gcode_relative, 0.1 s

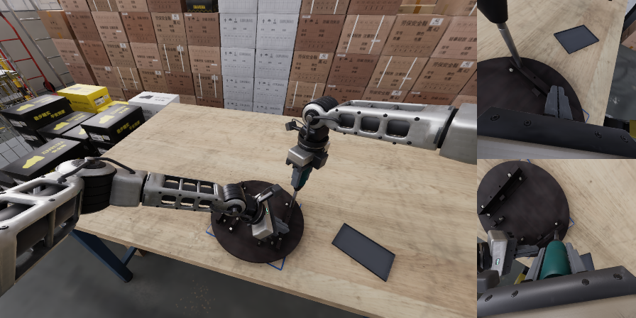R 529 -87 176, 0 0 -100, 75 -66 0, 36. L 436 -59 58, 18 -69 -70, -97 -24 -1, 0. Base. Head 11 40. Camera 122 16 571, 75 15 -64, 19 -98 0

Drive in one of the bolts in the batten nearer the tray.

T1 G91 G1 X0.0 Y0.0 Z0.0 A0.0 B0.0 C0.0 S26.3
T2 G91 G1 X0.0 Y0.0 Z0.0 A0.0 B0.0 C0.0 S5.2
